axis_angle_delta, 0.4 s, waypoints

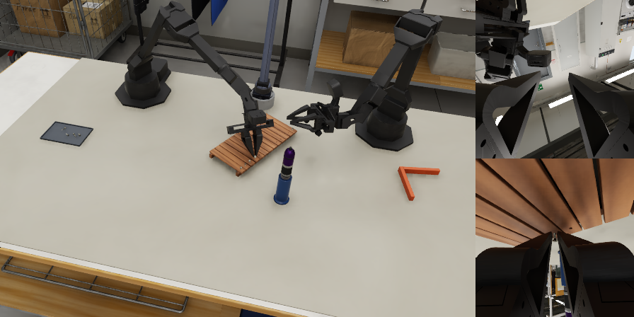R 337 31 35, 51 30 -80, -50 87 1, 6. L 333 134 196, 34 -94 1, 91 33 26, 36. Camera 1261 138 887, -72 -12 -69, -21 98 4

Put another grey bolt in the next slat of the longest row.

right position: -0.2 0.1 0.0; rotation: 0.06 -0.19 0.98 0.2; gripper: 2.1
left position: 0.0 0.0 0.0; rotation: -0.47 -0.64 -0.61 0.1
